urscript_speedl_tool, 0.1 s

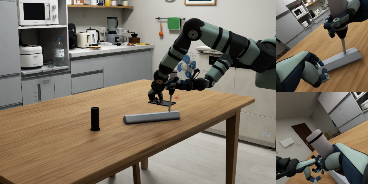R 160 373 1776, -57 1 -82, -82 -2 57, 0, tips 14 43 99, 19 45 104, 4 34 100, -9 42 100. L 109 461 1724, 26 95 18, 57 0 -82, 3, tips 14 -28 90, 15 -50 92, 6 -37 62, -8 -34 55. Base. Camera 1326, 0 23 97, 100 -1 0

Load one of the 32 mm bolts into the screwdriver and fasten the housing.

speedl(in_tool([-0.007, -0.001, 0.001, 0.00, 0.00, 0.00]), a=5) # right
rq_move(255) # right
set_thumb([0.000, 0.000, 0.000]) # right
set_index([0.000, 0.000, 0.000]) # right
set_middle([0.000, 0.000, 0.000]) # right
set_ring([0.000, 0.000, 0.000]) # right
speedl(in_tool([0.000, 0.000, 0.000, 0.00, 0.00, 0.00]), a=5) # left
rq_move(247) # left
set_thumb([0.000, 0.000, 0.000]) # left
set_index([0.000, 0.000, 0.000]) # left
set_middle([0.000, 0.000, 0.000]) # left
set_ring([0.000, 0.000, 0.000]) # left
set_base([0.000, 0.000, 0.00])
